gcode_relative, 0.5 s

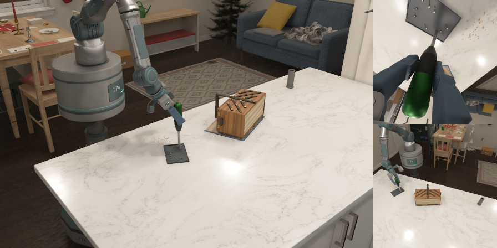R 560 -177 913, 40 36 -84, -68 73 -1, 36. Base. Camera 1124 -1556 1674, -31 83 -47, 94 35 -1

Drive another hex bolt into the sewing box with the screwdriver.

G91 G1 X5.8 Y-12.8 Z15.2 A4.2 B2.9 C-10.2 S0.0
